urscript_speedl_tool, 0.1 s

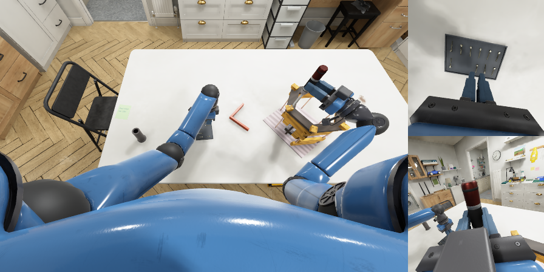R 399 463 437, -65 0 76, 76 0 65, 29. L 26 770 465, 0 100 -1, -9 1 100, 10. Base. Head 0 64. Camera 826, 0 90 44, 100 0 0

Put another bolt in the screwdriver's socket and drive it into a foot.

speedl(in_tool([-0.009, 0.001, 0.003, 0.00, 0.00, 0.00]), a=5) # right
rq_move(255) # right
speedl(in_tool([0.004, -0.003, 0.063, 0.00, 0.00, 0.00]), a=5) # left
rq_move(228) # left
set_base([0.000, 0.000, 0.00])
set_head([0.00, 0.00])
